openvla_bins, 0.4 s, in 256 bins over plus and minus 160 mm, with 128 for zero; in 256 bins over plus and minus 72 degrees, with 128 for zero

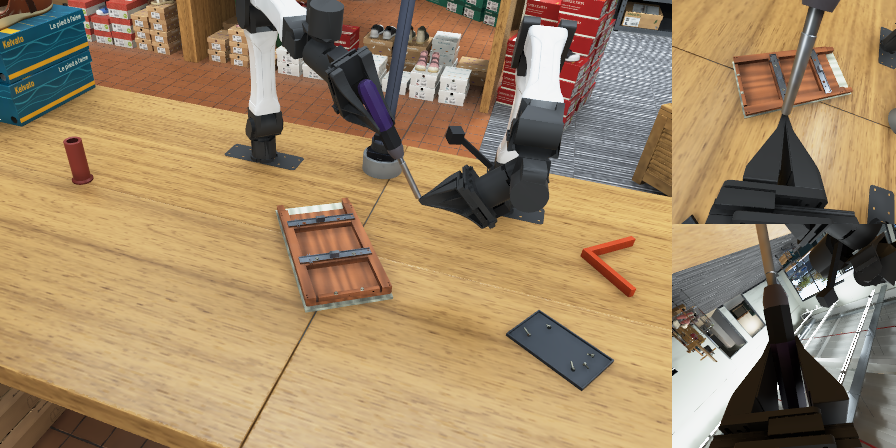R 77 -165 930, 53 61 -59, 81 -56 15, 27. L 159 -44 999, -76 43 48, 17 -58 79, 0. Camera 725, 3 -81 -59

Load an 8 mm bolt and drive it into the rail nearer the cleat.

128 128 127 128 129 128 57 128 127 127 127 128 128 0
